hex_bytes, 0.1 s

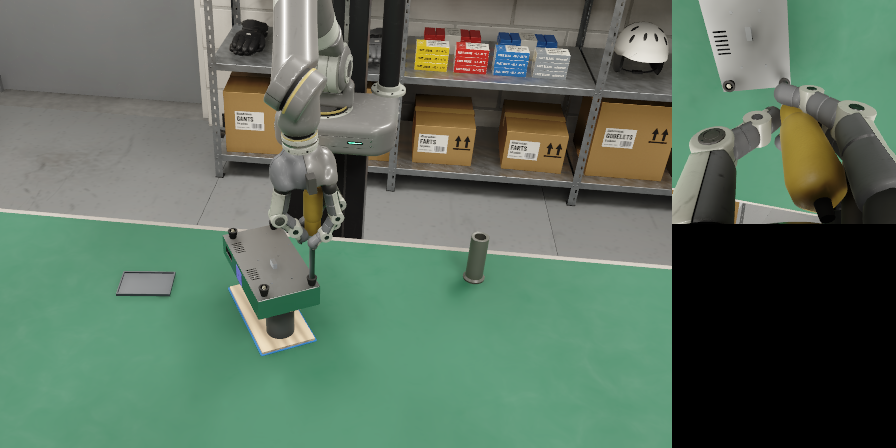R -27 759 1094, 8 100 5, 95 -9 29, 19, tips 0 -13 175, 30 -1 172, 0 30 179, -30 1 173. Base. Camera 1031, 2 56 83, 100 -3 0

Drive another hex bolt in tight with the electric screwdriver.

8038047E7800800800F91800800800800800800800800800800800800800800800
